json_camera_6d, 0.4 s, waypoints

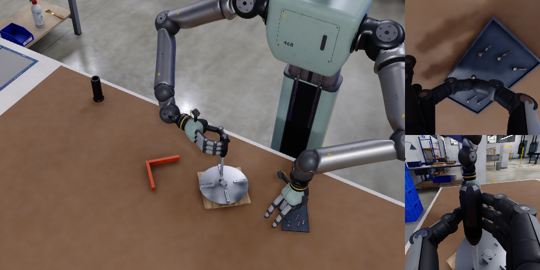R 68 29 1738, 81 47 -35, -58 57 -58, 23, tips 0 -21 145, 23 19 146, 0 19 146, -23 19 146. L 311 270 1750, -6 70 71, 87 -31 37, 0, tips 0 9 128, 23 -84 142, 0 -6 130, -23 -85 142. Base. Camera 1477, 2 -68 -73
{"right": {"position": [0.068, 0.029, 1.738], "rotation": [0.072, -0.675, -0.735, -0.580, 0.571, -0.581], "gripper": 0.023, "thumb": [0.000, -0.021, 0.145], "index": [0.023, 0.019, 0.146], "middle": [0.000, 0.019, 0.146], "ring": [-0.023, 0.019, 0.146]}, "left": {"position": [0.311, 0.270, 1.750], "rotation": [-0.484, -0.644, 0.592, 0.873, -0.313, 0.373], "gripper": 0.000, "thumb": [0.000, 0.009, 0.128], "index": [0.023, -0.084, 0.142], "middle": [0.000, -0.006, 0.130], "ring": [-0.023, -0.085, 0.142]}, "base": [0.000, 0.000, 0.000]}

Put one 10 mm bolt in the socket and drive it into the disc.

{"right": {"position": [0.068, 0.030, 1.739], "rotation": [0.075, -0.668, -0.740, -0.582, 0.573, -0.577], "gripper": 0.008, "thumb": [0.000, 0.004, 0.134], "index": [0.023, 0.003, 0.140], "middle": [0.000, 0.005, 0.140], "ring": [-0.023, 0.002, 0.141]}, "left": {"position": [0.311, 0.267, 1.747], "rotation": [-0.484, -0.644, 0.592, 0.873, -0.314, 0.373], "gripper": 0.000, "thumb": [0.000, 0.006, 0.127], "index": [0.023, -0.084, 0.142], "middle": [0.000, -0.003, 0.129], "ring": [-0.023, -0.084, 0.142]}, "base": [0.000, 0.000, 0.000]}
